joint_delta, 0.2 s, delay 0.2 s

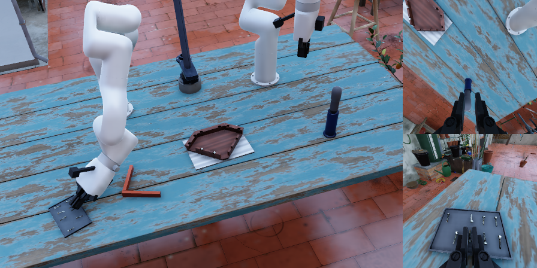R joints 34 33 -43 130 -98 30 158, 542 -516 44, 36 -78 -52, -91 -43 0, 6. L joints 54 -40 -37 125 -23 89 74, 390 328 338, 0 0 -100, -76 65 0, 17. Camera 1536 -288 1113, -73 15 -67, 27 96 -7

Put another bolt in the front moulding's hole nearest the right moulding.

R546354498571602515287494
